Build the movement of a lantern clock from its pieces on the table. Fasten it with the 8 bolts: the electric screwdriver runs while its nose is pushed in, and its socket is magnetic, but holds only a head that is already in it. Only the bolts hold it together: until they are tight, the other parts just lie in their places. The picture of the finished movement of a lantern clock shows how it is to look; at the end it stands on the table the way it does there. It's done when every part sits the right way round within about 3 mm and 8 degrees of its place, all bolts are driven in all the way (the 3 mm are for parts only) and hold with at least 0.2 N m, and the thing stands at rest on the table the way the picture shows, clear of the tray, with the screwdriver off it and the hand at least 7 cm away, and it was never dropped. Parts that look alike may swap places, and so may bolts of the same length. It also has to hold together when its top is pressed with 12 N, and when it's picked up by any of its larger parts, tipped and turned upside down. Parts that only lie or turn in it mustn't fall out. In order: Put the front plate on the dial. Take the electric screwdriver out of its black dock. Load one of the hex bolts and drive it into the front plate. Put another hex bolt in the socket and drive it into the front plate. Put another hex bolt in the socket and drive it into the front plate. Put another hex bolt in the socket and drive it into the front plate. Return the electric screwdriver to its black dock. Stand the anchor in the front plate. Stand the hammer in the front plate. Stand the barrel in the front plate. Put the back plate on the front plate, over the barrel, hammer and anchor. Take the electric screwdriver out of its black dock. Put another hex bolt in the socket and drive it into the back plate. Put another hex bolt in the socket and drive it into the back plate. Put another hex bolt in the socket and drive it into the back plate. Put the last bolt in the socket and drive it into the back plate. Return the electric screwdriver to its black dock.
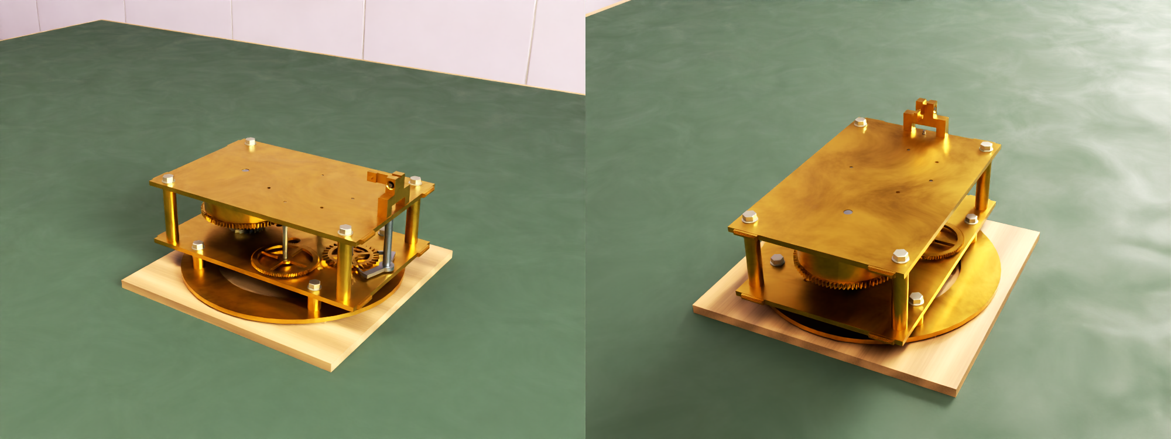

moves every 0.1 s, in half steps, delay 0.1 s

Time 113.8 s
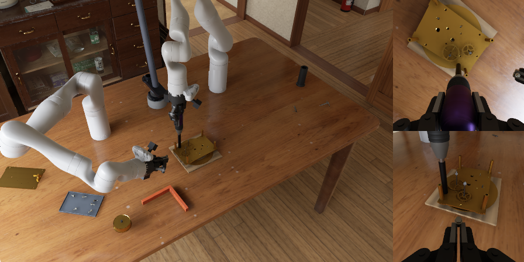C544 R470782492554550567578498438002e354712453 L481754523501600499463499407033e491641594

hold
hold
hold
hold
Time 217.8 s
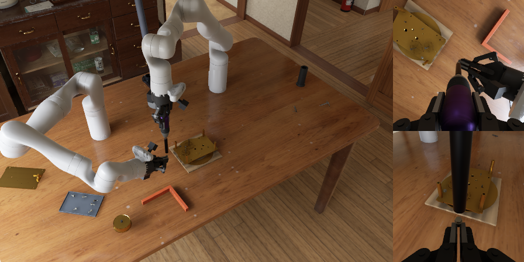C544 R470782492554550567578498438002e354712453 L470733495501600500463501407033e495657569

L498518502
L500510502
hold
L500502500
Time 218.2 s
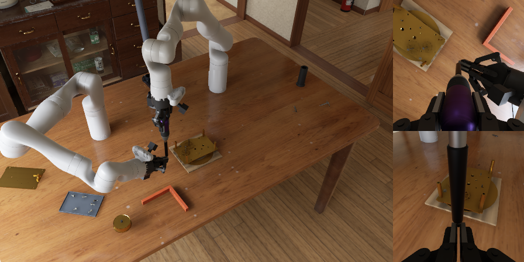C544 R470782492554550567578498438002e354712453 L469736495501600500463500407033e495656570

L500502500500510500500
L500504500500522500500
L500502500500540500500e515500494
L502502500500560500500e532500485
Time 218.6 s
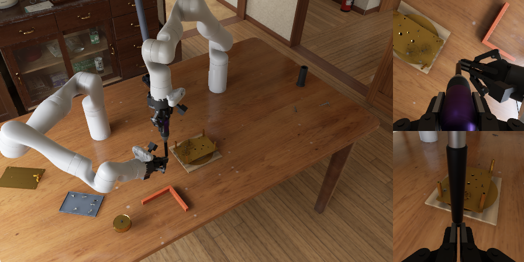C544 R470783492554550567578498438002e354712453 L469736495501600500448500414033e496656569

R500496500502500500500 L500502500500570500500e546500481
L500502500500570500500e549502478
L500500500500570500500e549506476
L502502500502570502500e551510474
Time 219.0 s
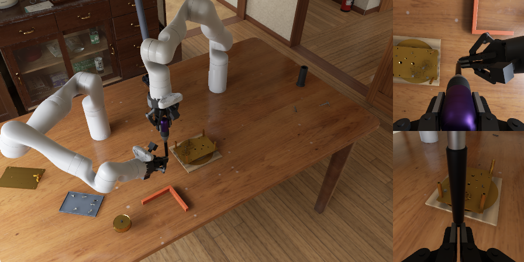C544 R470782492554550568579499438002e354712453 L470736496502600499413501452033e505657565

L504500499502570502500e551514474
L502498500500568502500e546518472
L500498500500564502500e540520473
L502498500500542502500
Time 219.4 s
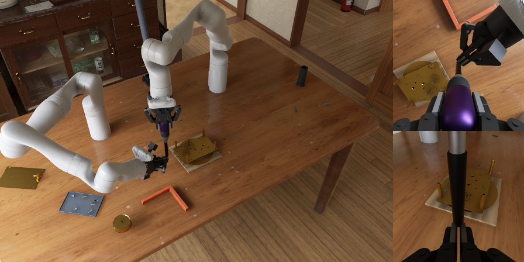C544 R470782492554550567578498438003e354712453 L471736496501600498400501500033e515660559

L500498500
hold
hold
hold
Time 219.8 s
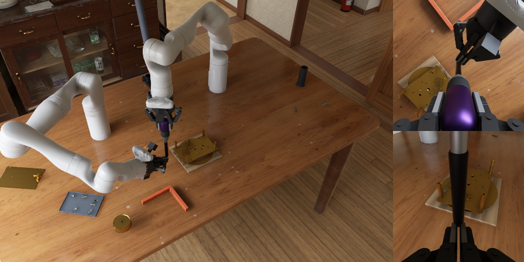C544 R470782492554550567578498438002e354712453 L471736496500600498400500507033e516660559

L500498500500500500500
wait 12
R500502500500500500509
hold
R500502500500500500514
R500500500500500500504
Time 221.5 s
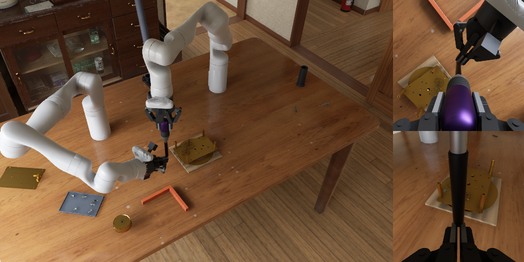C544 R470782492554550567578498438011e354712453 L471736496500600498400500507033e516660559

hold
hold
hold
hold
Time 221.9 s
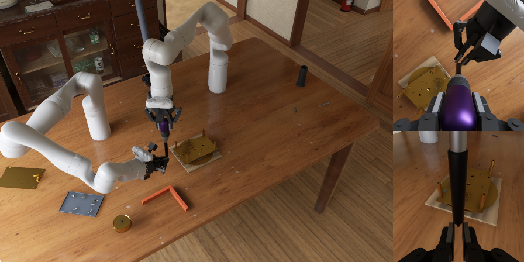C544 R470782492554550568578498438010e354712453 L471736496500600498400500507033e516660559

hold
L498496500
L498492500
L500484500
L502478500
L500472502
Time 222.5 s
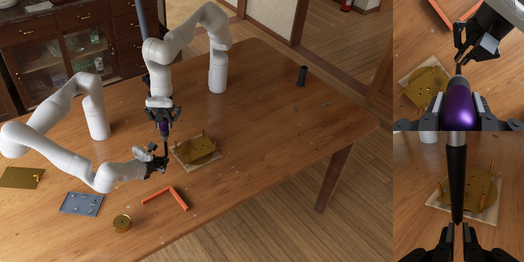C544 R470782492554550568578498438010e354712453 L471734496500600498400500507033e515660559

L498472502
L498478500
L502486500
L500494500
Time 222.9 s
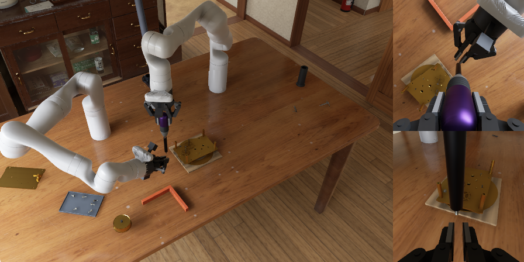C544 R470782492554550568578498438010e354712453 L471729496500600498400500507033e514660559

hold
hold
hold
hold
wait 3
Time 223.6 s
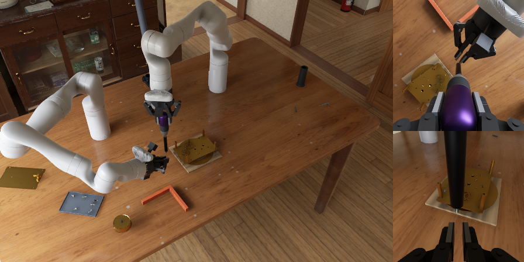C544 R470782492554550568578498438010e354712453 L471729496500600498400500507033e514660559

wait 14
R495500497503506508500 L513498506
R487502492507512519500 L528498512
R475502486513522532500 L552498522
R467500481519530542500 L570498531e570456533
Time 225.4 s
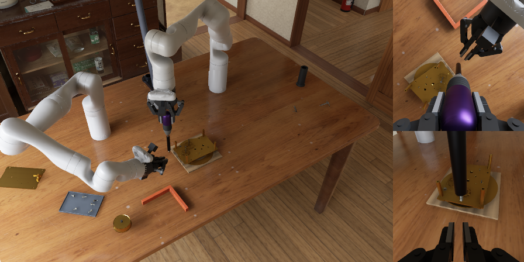C544 R467783491554553566572512432010e354706454 L476729498501600498400501507033e520656562

R460498476522536549500 L583498537
R456498477522538551500 L587494539
R456500477522542551500 L586494543
R454500479522544551500 L586496543
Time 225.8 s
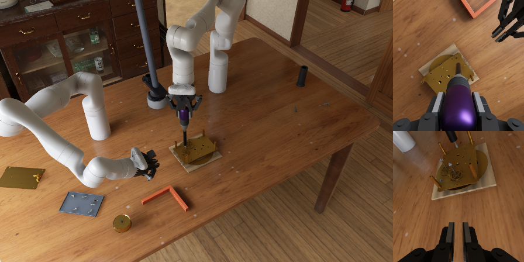C544 R457783486550562560540545420010e354689460 L494729507500600498400500507033e535646573

R456498479520546549500 L588498543
R456498479520546547503 L589500540
R458500476519548546503 L575518537
R459500474519550546503 L553542528
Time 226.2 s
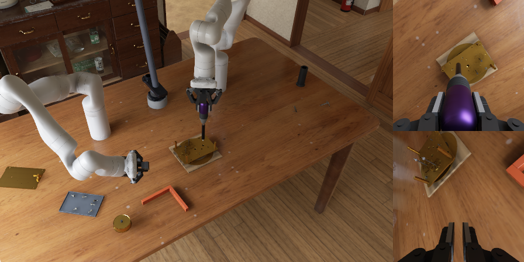C544 R447782482547571553492563423012e358673467 L512731515500600498400500506033e545639585

R460498476519550544497 L529558518e523504502
R460498478519550542500 L515560506
R458498476517552542500 L502554502
R456498477516554540500 L500544500
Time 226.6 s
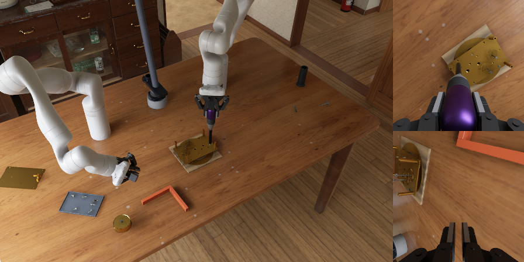C544 R438782477542578547446563444008e364661474 L516743517500600499400500507033e548640584

R454498479516556538500e522456535 L500526500
R454500481516558536500
R456500479514558536500
R458500476514560534500
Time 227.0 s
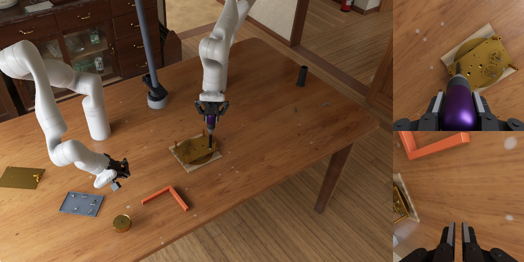C544 R429781473539584539414548482008e369652482 L516747517500600499400500507033e549641583

R458498476511560533500
R455498475511560531500
R457498474511562529500
R457500474511564529500
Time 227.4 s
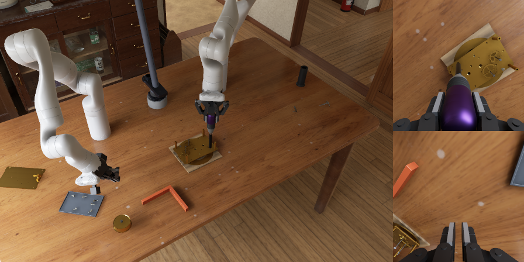C544 R421781467535589530408527527008e375645488 L516747517500600498400500507033e549641583

R458500476510564527500
R456500477510564525500
R458500476507564521500
R462498476505562519500
